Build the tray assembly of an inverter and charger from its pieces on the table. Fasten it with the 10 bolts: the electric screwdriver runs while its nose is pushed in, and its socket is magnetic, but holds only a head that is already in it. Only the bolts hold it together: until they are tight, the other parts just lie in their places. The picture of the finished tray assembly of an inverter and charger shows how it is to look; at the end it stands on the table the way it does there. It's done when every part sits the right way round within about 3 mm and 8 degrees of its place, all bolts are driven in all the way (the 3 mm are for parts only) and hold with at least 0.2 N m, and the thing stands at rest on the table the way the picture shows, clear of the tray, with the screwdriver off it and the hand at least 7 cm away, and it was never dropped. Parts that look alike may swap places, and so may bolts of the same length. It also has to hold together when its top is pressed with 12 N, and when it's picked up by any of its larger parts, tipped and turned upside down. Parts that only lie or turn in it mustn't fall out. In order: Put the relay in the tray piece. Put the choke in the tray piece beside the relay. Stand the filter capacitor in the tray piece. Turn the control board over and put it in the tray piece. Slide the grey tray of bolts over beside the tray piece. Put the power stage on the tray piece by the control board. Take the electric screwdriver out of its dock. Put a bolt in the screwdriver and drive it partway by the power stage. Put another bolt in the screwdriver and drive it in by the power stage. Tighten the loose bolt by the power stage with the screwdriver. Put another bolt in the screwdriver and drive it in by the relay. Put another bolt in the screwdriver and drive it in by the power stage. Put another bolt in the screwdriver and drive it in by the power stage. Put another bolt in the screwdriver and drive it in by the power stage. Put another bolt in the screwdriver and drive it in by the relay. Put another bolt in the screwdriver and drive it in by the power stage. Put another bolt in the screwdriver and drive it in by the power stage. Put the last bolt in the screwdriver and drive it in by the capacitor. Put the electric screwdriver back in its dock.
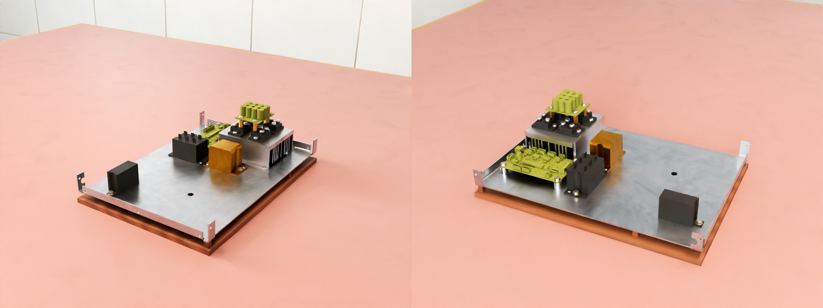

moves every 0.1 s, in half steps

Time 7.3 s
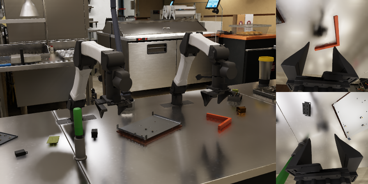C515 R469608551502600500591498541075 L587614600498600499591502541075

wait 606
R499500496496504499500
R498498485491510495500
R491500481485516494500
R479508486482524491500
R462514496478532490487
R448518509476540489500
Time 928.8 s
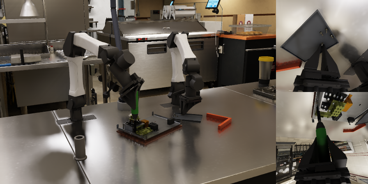C515 R497598560566571477531502595031 L555636627495600502460496591008

hold
hold
hold
hold
R449582528524506533500
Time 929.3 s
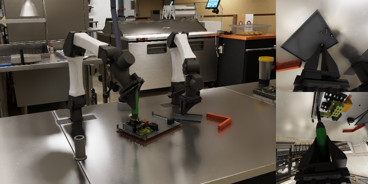C515 R497598560566572477530502595031 L555636627495600502460496591008

hold
hold
hold
R449582528
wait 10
R451576526523506531500
R466542520512504518500 L509512488
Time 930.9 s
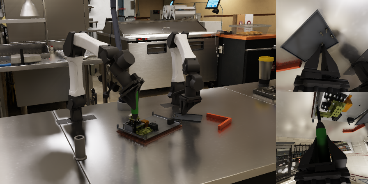C515 R497598560566571477530502595031 L555636627495600502460496591008

R482504512501502502500 L510512486499498496491
R497468503492500492500
R509440496486498482500
R514430493483498477500
R514422495481498472500
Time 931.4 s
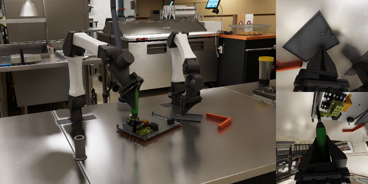C515 R497596560567570476530503595031 L556636626495600501459497591001

R508420500
R503424505482498474500
R500440506490498485500
R500466506499498496500
R508472508504500501500
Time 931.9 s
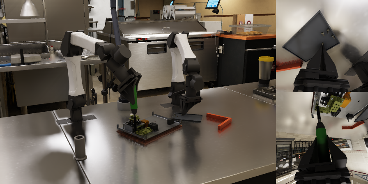C515 R496592561570567474530505595031 L556636626495600502459497591001

R515458514504502501500
R533434530502500499500
R552418552501496496500
R567408572500492492500
R575404589499488489500
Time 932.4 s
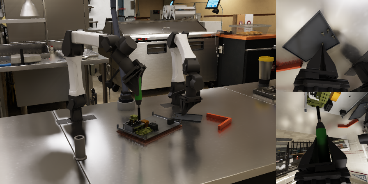C515 R504582569571567478525504597031 L556636626495600502459497591001

R571408604499486489500
R562412614501486490500
R550414619503488488500
R542414619503488488500
R533412621504488486500
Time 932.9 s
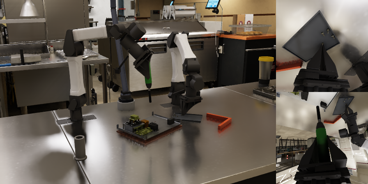C515 R515568592577563489512503599031 L556636626495600502459497591001

R529408624502486484500
R523408620502486484500
R518414610503488482500
R510426584504492485500
R507442558503496488500
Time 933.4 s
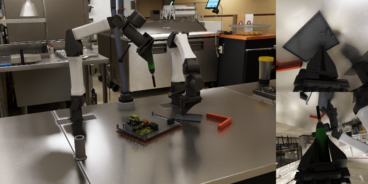C515 R518556615582557501498501600031 L556636626495600502459497591001

R504456532503500490500
R504464516
R505472505
R508474502500504492500
hold
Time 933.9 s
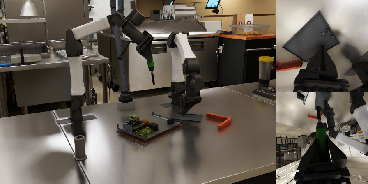C515 R517554618582558502497500600031 L556636626495600502459497591001

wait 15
L508510494
L507496496
L505484497499498498500
L504480499
L504474499
L503470497
L501464496497500497500
L491460495495506503500
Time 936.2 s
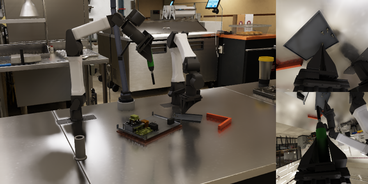C515 R517554618582557502497500600031 L555633626495600502459496591001

L478458498496510514500
L462462504499518527500
L443466511503524542500
L422464520505532559500
L404462524504536576500
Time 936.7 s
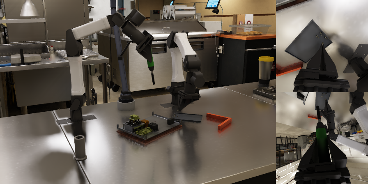C515 R517554618582557502497500600031 L549629627480598504469490595001

L394452523500538591500
R512472501 L390438518493534602500
R526474503502506486500 L393422504485528608500
R540476507501508482500 L403408490476518612500
R551484518503508480500 L420398474470506612500
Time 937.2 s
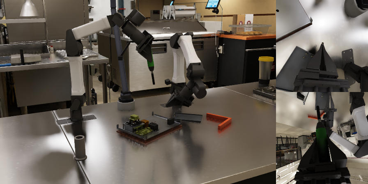C515 R518555618582558501498500600031 L533622631434574512495480598001

R560494531 L439390458464494610500
R562510540505504483500 L461392444461480604500
R557522542 L479398434462470593500
R546520535504502486500 L496412431466464578500
R537506525 L505424437473464561500
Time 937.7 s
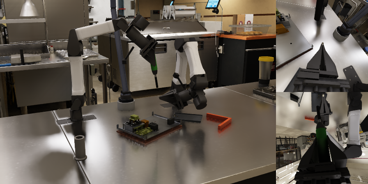C515 R522561625581558503497499600031 L526609624405531497494491599001

R532486513 L502434455478472544500
R528472505 L497442474482480528500
R526466503 L494456484491486518500
R524468504501504480500 L494468490499490512500
L495476496
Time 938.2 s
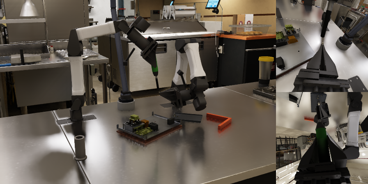C515 R523562626582557503497499600031 L526603620403518486485497599001

L496482499
R520468503503504482500 L499490498501498504500
L501494496499498502500
L501496496498498501500
hold
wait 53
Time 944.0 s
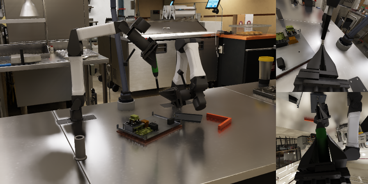C515 R523563627582558503497499600031 L526602620403517485485497599001

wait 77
R520462501
R522464502501504480500
R522468504
R521470506
R521472508
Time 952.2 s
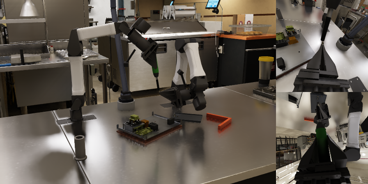C515 R524564627582557502498499600031 L526602620403517485485498599001

R519470507
hold
R522464504
R522464502
R522466502
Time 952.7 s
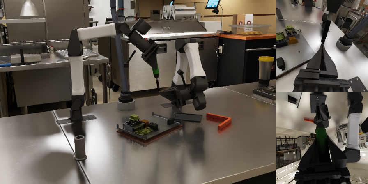C515 R524565627582557502498500600031 L526602620403517485485498599001

R522468502
R522470502
R521470499
R519472499
hold
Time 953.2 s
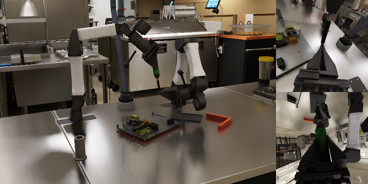C515 R525565627582557502498499600031 L526602620403517485485498599001

R519474499
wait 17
L501490496
hold
hold
hold
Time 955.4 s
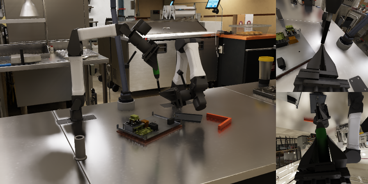C515 R525566628582557503497498600031 L526603620403518485485499599001

hold
hold
hold
hold
hold
hold
hold
hold
hold
hold
R516470500502502484500
R509478505503500488500 L502486494501496504500
R502484509505496495500 L503482490500494506500
R500488515 L503482488
R499488518507494498500 L504480486498492508500
R498490522509494498500 L504480485
hold
R500486508505496495500 L503482490498494506500
R502484499500500494500 L500484494501496504500
R503482497 L499486496
R503482497
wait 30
R502490501501500498500 L502482494499496504500
R498510499501500511500 L501472490495494505500
R498522499503500519500 L501466488
R506522500502500521500 L501466488493494504500
R512520501502500521500
R514516502
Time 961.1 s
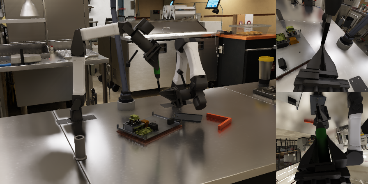C515 R526566627579561503498498600031 L526602620403518485485500599001

R512520501502500517500 L502466484496492507500
R504534499500500516500 L503458480495490511500
R498552499499500520500 L504448476496488514500
R494576500497500526500 L506440471497484518500
R492590500497500532500 L506434469497482520500
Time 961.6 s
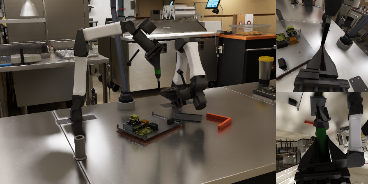C515 R527567628577564503497498600031 L526602620403518485485500599001

R492590500 L507432467
R496574499497500526500 L506444471499484518500
R507536498499500512500 L505468481503488513500
R515506498499500502500 L503488490506492510500
R519490499499500496500 L501498496508494508500
